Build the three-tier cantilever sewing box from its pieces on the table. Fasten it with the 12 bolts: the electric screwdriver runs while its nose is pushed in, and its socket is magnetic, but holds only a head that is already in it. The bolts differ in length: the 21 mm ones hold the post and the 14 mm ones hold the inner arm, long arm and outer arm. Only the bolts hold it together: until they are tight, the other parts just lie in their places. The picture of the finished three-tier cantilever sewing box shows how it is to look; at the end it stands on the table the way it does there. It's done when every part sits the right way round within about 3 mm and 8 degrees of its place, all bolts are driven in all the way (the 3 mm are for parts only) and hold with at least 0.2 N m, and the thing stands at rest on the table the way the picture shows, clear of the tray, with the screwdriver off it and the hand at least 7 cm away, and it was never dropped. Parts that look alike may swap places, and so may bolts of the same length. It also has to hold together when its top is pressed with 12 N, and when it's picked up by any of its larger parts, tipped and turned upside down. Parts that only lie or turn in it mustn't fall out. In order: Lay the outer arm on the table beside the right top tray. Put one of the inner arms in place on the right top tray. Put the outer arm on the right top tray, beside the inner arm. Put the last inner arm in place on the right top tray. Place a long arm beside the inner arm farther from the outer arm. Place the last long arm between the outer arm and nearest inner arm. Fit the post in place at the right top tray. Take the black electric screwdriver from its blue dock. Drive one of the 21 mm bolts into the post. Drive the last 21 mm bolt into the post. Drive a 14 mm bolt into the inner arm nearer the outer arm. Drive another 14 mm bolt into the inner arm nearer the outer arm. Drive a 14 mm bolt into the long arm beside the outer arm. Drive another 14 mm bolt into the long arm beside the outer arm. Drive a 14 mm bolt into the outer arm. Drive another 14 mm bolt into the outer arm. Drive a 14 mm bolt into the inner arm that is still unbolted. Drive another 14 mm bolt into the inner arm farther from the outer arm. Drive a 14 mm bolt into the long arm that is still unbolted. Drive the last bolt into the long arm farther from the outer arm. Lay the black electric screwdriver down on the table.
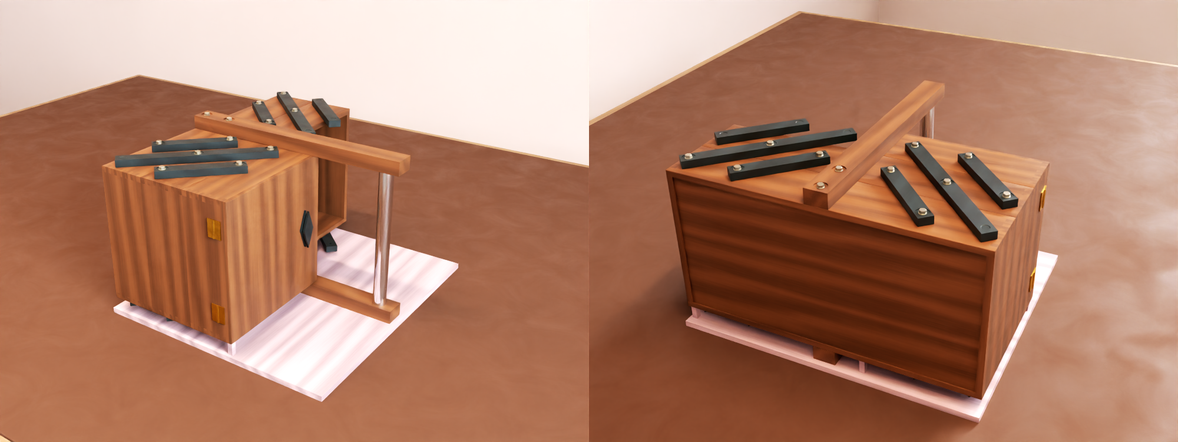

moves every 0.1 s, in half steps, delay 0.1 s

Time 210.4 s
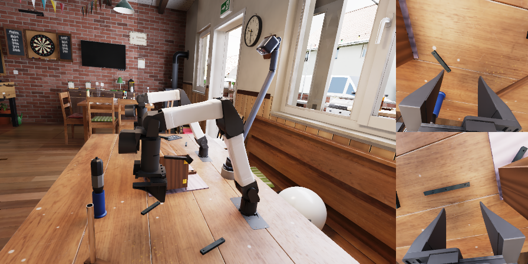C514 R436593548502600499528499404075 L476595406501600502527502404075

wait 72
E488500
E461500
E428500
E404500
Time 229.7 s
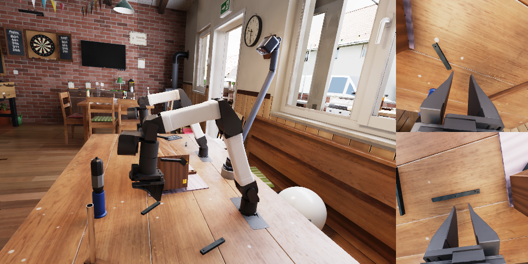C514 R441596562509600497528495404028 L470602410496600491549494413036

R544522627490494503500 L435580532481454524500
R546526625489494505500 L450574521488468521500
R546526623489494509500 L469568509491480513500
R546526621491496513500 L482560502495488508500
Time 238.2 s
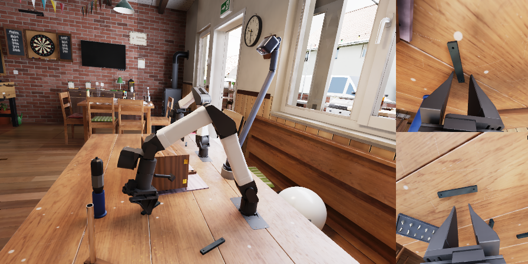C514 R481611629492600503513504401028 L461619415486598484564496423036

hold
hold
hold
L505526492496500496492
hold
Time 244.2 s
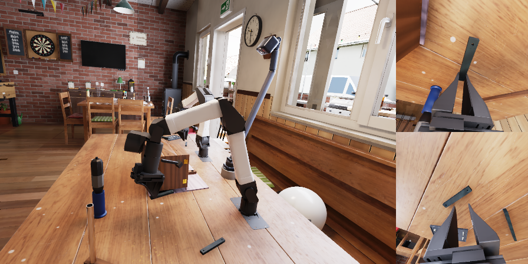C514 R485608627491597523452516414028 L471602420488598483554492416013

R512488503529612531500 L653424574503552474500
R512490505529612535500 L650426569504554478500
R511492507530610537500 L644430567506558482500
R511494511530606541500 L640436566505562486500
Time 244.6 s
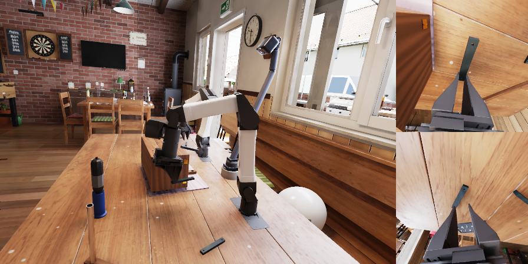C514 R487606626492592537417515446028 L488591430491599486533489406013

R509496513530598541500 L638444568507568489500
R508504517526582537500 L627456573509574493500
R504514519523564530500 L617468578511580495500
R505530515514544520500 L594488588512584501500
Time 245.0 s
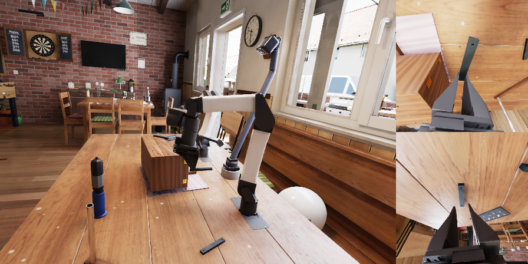C514 R488606626494587549402504481028 L504584441488599492501492400013

R503542510507526509500 L568506599514586503500
R503544506 L547530609514586501500
R503538506502510500500 L529552615512582501500
R503530506 L516568622512578501500
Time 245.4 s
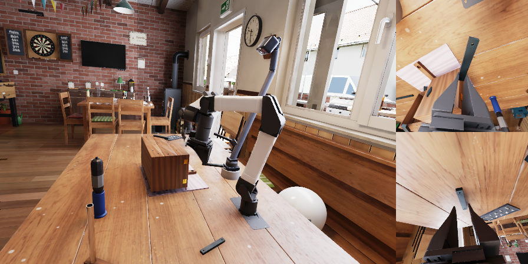C514 R489611626496586551401501490028 L514585454486599502462496408013

L509580628512574501500
R503512506 L507590631510570501500
L509594636512566503500
L513598636514562505500
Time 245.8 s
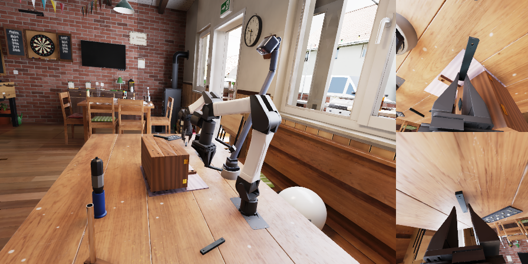C514 R488612627496586552400501490028 L517595471489599508433498426013

L517598630513556507500
L517596608512544505500
L514588582512534505500
L509578553
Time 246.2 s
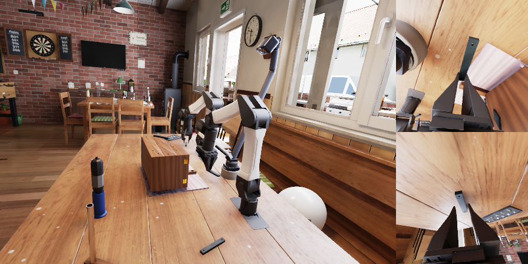C514 R488613627496586552400501490028 L520608486489598514418499443013

L505564529506512503500
L503552514
L501544508502504498500
L503534506
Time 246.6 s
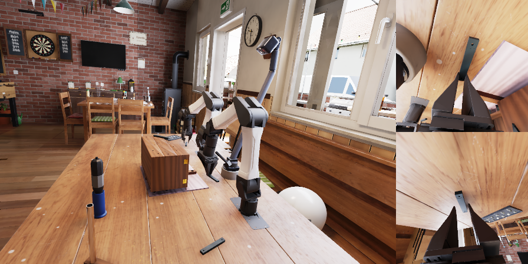C514 R488613627496586552400501490028 L521614488489598516416499446013

L504526504500504498500
hold
hold
hold
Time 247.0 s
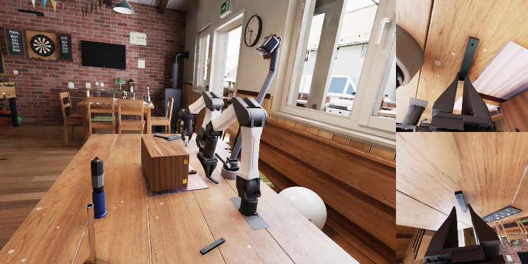C514 R488613627496586552400501490028 L520616489488598517416499446013

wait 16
L504520496496504498500
L501526494496504502500
L501532494494500503500
L503536492494498501500
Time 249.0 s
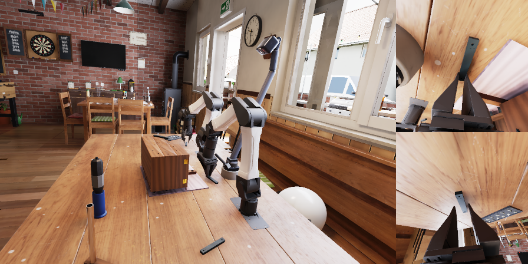C514 R488613627496586552400501490028 L520617489488598517416499446013

L503534492494496501500
hold
hold
hold
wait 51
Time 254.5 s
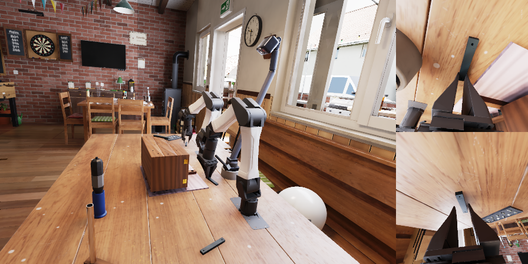C514 R488613627496586552400501490028 L520618489487598516416498446013

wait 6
R506510503
R506514505502502498500
R505520507504500498500
R502526504504498498500
R500530502504496496500
R500528502
R500524502
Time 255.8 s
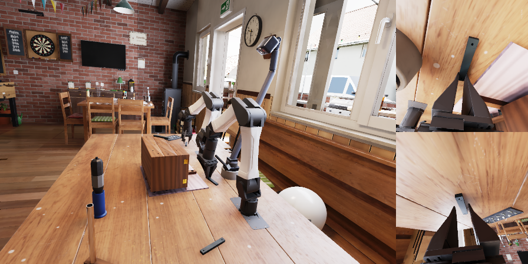C514 R488615627495585552401501490028 L520618489487598516416498446013

hold
R502514502
hold
R502514500502498498472
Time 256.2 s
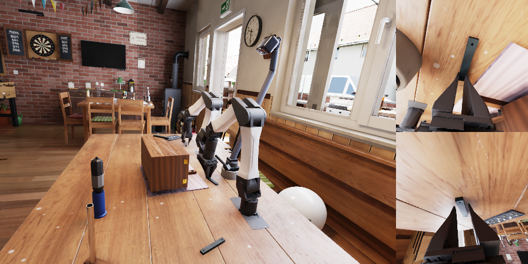C514 R488616627495585553401501489027 L520618489487598516416498446013

hold
hold
hold
hold
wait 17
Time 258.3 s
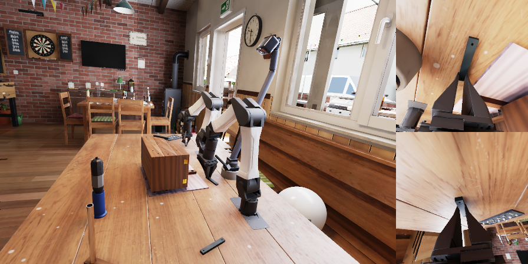C514 R488616627495585553401501489012 L520618489487598516416498446013

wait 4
R502504498 L503524494496498500515
R500478498502502498500
R496452496502500500500
R491432491500494502500
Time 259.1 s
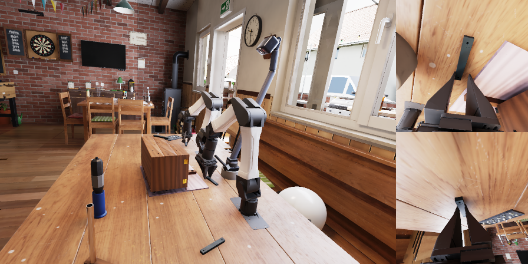C514 R488616627495585553401501489012 L519618488485598515416495445028

R475416487498484502500 L512514503500498496500
R445412482496468502500 L510480503502498496500
R419424466490450497500 L510446503504500496500
R397438445486436495500 L512420501507504495500
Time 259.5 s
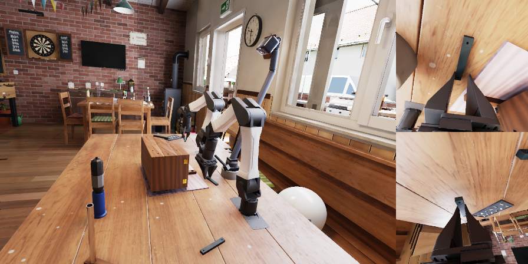C514 R482604626489584554402500481012 L519618488485598514416495445028

R388448433485430490500 L513398489511504493500
R387456422485428490500 L508390465517500496500
R394458417487428491500 L505400428519494496500
R398458413489430491500 L499414393516486498500
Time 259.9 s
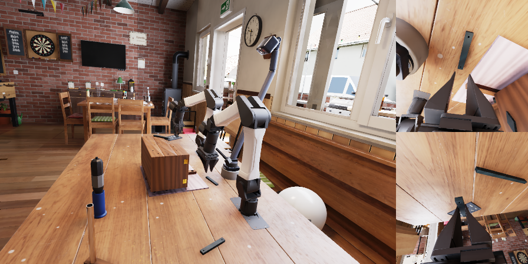C514 R465597617475586544413500451012 L519605486486597521417500444028

R403458408491430491500 L492428375516478502500
R403460402493430491500 L498450361514470501500
R408462396493430491500 L500466359512466503500
R415464389495432491500 L498482363512458505500
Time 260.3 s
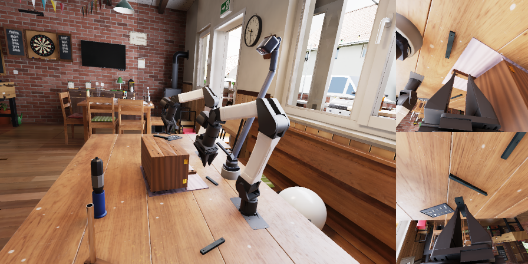C514 R450591605464588532433500426012 L515594469476593528427502432028

R421466384495432491500 L491492368511454507500
R426466376497432492500 L480500375511448509500
R432464373497434492500 L472506379511446513500
R441464369497434492500 L466512382509442513500
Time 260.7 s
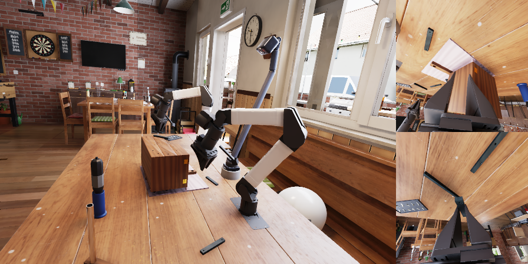C514 R437586588457588519459500409012 L510592450462589525449503414028

R449464368499436494500 L466516382507442513500
R459464367499436494500 L461518384507442515500
R467466364499436494500 L461518384507442515500
R476466361501438494500 L466522380505442515500
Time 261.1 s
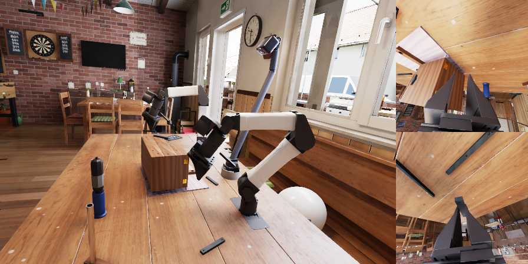C514 R429581569454588506487500401012 L506594431452587512481503402028

R482466358501438494500 L470524376503444514500
R490468356501438494500 L476524375501446514500
R498470355501438494500 L484526374501448514500
R506472356500440496500 L495530371499448514500
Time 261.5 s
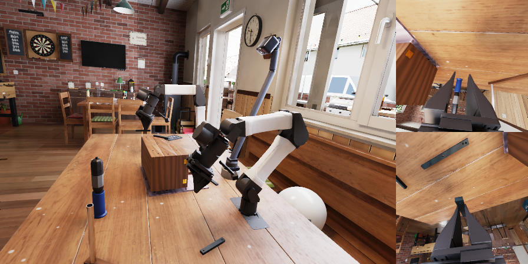C514 R425575548453588493515500401012 L504596412447585495513503401028

R515474355500440496500 L505534370497450514500
R525476354502440496500 L519538371495450514500
R533476355502440496500 L531542374495452512500
R541476353502440498500 L542548380493454511500
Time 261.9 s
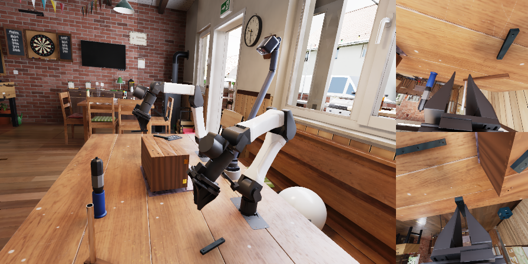C514 R427571527456587480541500409012 L507601394447582478542502409028

R550478358502442498500 L547552392493458509500
R560480363502442498500 L541558416493466507500
R568480366502442498500 L530558439493478505500
R573484369502442498500 L514554463495488506500
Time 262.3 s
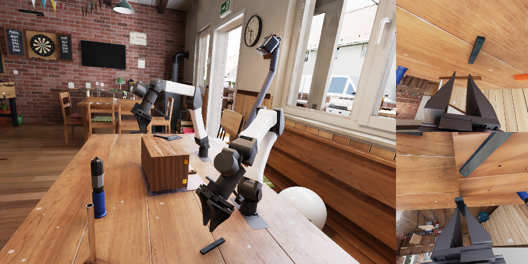C514 R433567506460586469563501422012 L515609380453581466561502421028

R579486371502444498500 L502546480
R585490374502444498500 L495536491497502506500
R595494379502444498500 L494528495
R602498384502444498500 L494520497
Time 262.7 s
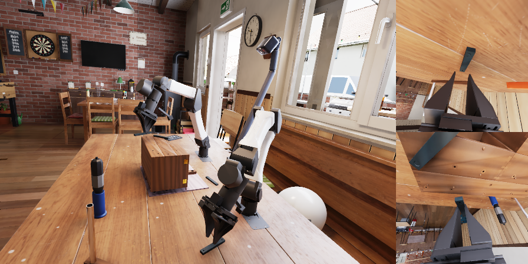C514 R444563487468585458580501441012 L516614378453581464563502422028

R607504392502446498500 L496514498
R604516400500450500500 L496512500500502502500
R591522415498456500500
R564512444496470504500
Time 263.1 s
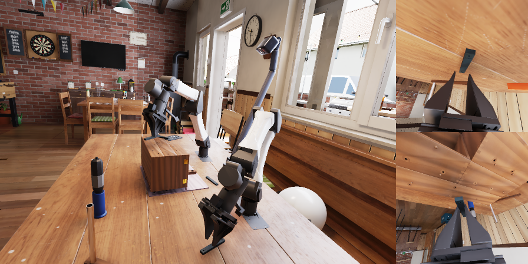C514 R459563472478584451592502461012 L516615378452580463563501422028

R535506467491482505500 L500510504
R514506485
R505500494
R500488496
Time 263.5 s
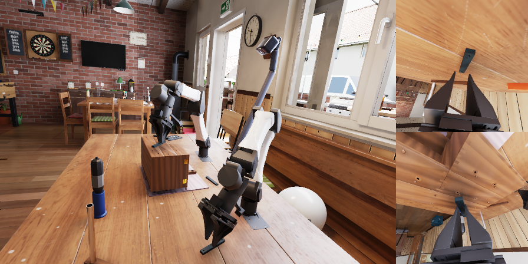C514 R464568469482586452594501467012 L516615378452580463563501422028

R500482496487496507500
hold
hold
hold
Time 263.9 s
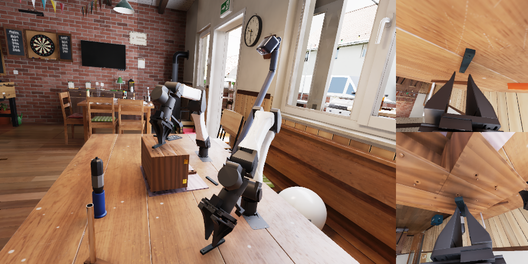C514 R464568469481584450594501467012 L516615378452580463563501422028

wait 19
R498494500498498504500
R490508499504498504500
R486516499506498505500
R486518499508498505500
R486520499
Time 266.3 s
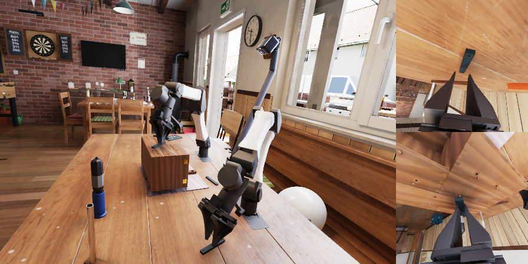C514 R463569469481584450594502467012 L516615378452580463563501422028

R488524497508500503500
R488524495
R488526495508500501500
R490530497508500499500
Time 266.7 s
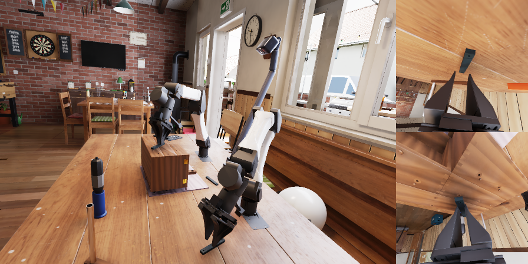C514 R463570469480585451594503467012 L516615378452580463563501422028

R492536499510500497500
R494532499
R496526502508498499514
R496518502
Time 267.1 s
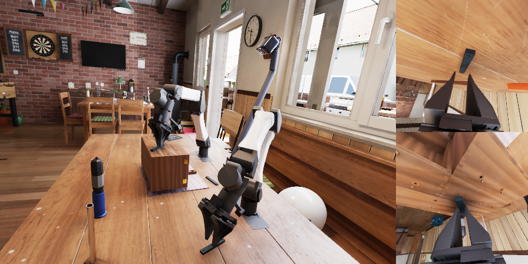C514 R462572468481586453594503467017 L516615378452580463563501422028

R498506504504498500500
R498498504502498502500
R498492502
R496492502500498504500
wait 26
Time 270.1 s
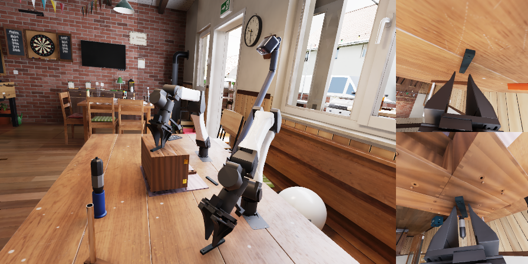C514 R462572468481586453594503467026 L516615378452580463563501422028

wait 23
R498492504502500502500 L497500506504502496500
R497490508506500501500 L495488512507504491500
R501482508508498499500 L485470525512508483500
R508470505506494497500 L472448535516516478500
R537470508507484493500 L459426544515522475500
R580478520509472489504 L460418554517526472500
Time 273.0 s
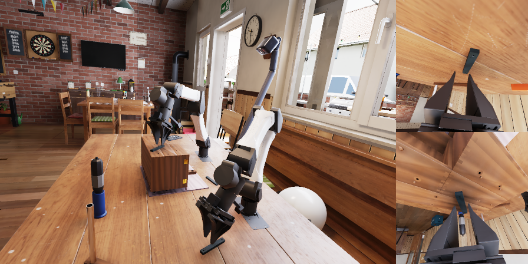C514 R462567468480585451595503468026 L512612380454583469557501418028

R622488524509458489500 L471418567517528468500
R651492517505448490500 L482418579518530464500
R667488517497440494500 L492418580516530461500
R661478516484436498500 L496418580514528461500
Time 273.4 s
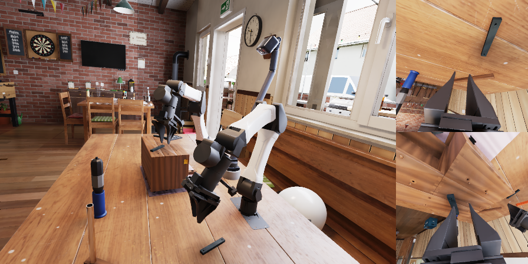C514 R476569469492589455598500482030 L503598387457588480543500410028

R646480511474436503500 L503424573512526465500
R630490505467436507503 L508436563509522469500
R618510502465436509500 L515448552507516473500
R607532499467438509495 L516460542504512476500
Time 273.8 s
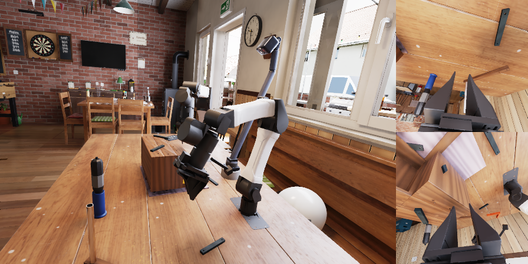C514 R498568474506587450600499510033 L499587397464593489528500404028

R595556499471442509500 L515470532504508482500
R586576503477448508500 L512476523501506486500
R580588506481450506500 L509482515
R576596508483454504500
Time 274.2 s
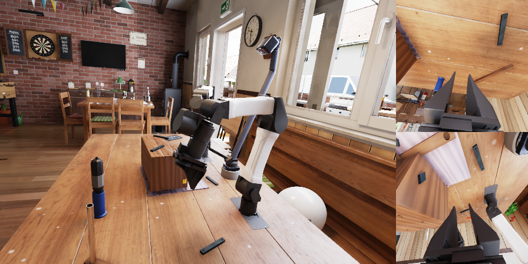C514 R511579478517584448594502534028 L500582402470595493523500403028

R571600511484456502500
R567600515484458500500
R561600514486464499500
R551596509490470499500
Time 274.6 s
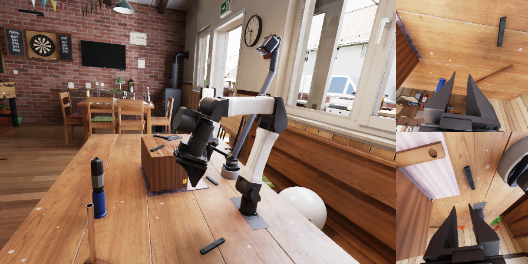C514 R521596483525585453586502550028 L501582402471596493522500402028

R540582500492478499500
R525564492
R515552489492492497500
R511546493496496498500
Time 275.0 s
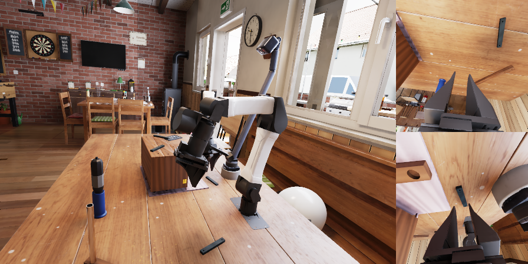C514 R526608486529584455582502558028 L501582403472596493522500402028

R508536497498498496500
hold
hold
R508514499
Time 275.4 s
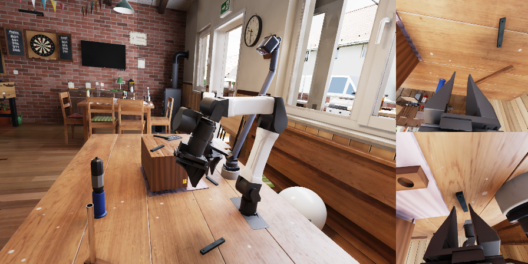C514 R526611485530584454582503558028 L501582403472596493522500402028

hold
hold
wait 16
R508522505502496498500
R510530503500494500500
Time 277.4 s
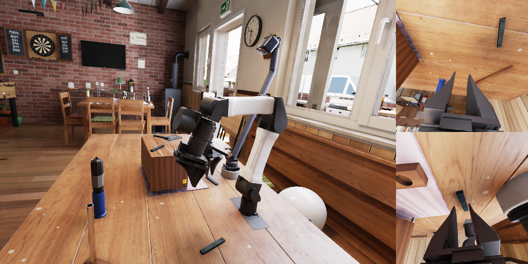C514 R526611485530583453582503558028 L501582402472596493522500402028

R510538503500492500500
R510544505
R510542505502490500500
R510536503
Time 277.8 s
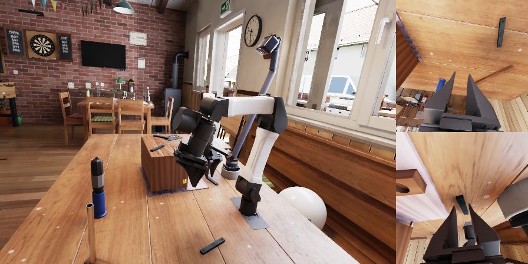C514 R526615485530583454581503558028 L501582402472596493522500402028

R510528501
R510522503
R510522503500494498472
hold
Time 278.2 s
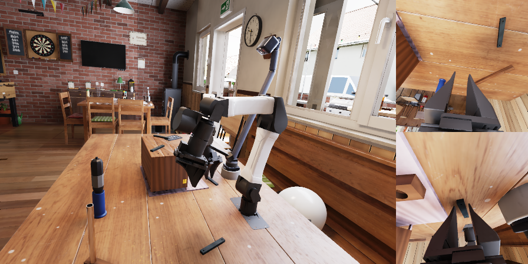C514 R526616485530583453581504559017 L501582402472596493522500402028

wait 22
R511514507 L498498496500498500500
R506482503500496498500 L497510490499496508500
R500450498498500500500 L498526476500492516500
R494426497500504500500 L504546458497482526500
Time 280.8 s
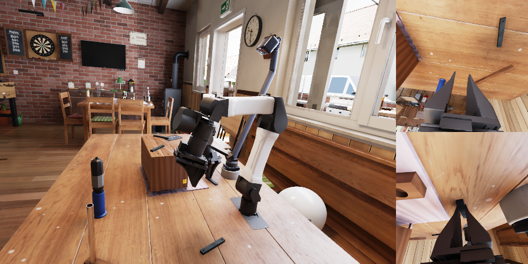C514 R526615485530583453581504559012 L501582402471595493523500403028

R486406495502512500500 L514562439495472532500
R474394479504524500500 L520566424492466539500
R461396468510534501500 L521564414486464543500
R449400463514542499500 L521566408481464544500
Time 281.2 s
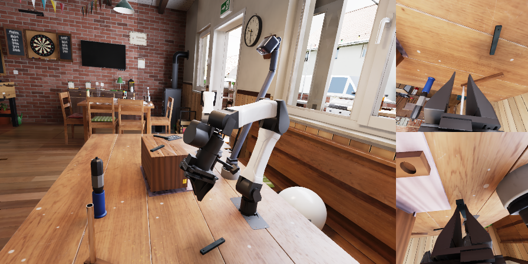C514 R524603481528583451583505555012 L507593393464592486541502409028

R442400458514548497500 L523566408478466542500
R440406460515550495500 L523562412474468540500
R443408466515550495500 L522558418474472536500
R446408473515550493500 L513558435477480528500
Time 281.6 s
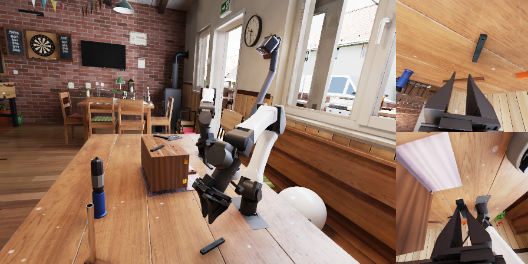C514 R517587472519582446592504538012 L515604383457585471558502419028

R446408475513552493500 L505556452484488519500
R444416476515554493500 L495550471
R436430481517558492500 L490540483
R421448486521564492500 L489534491495502506500
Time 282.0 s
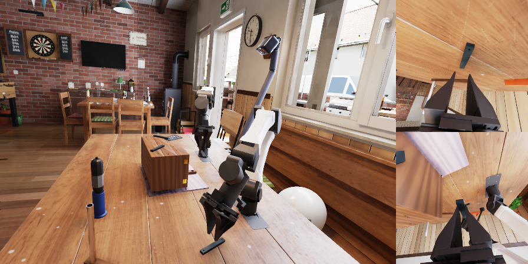C514 R510571464510581442598502518012 L517612378454581464563501423028

R404464492523568494500 L492528495
R386478499522572496500
R373486505518572498500
R371492507510568501500
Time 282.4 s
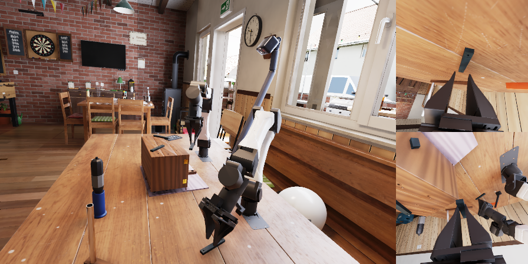C514 R496563460495583444600499490012 L516615377453580463563501423028

R379496508504558502500 L498510502
R414500516500542502500
R452504517498526502500
R480512514
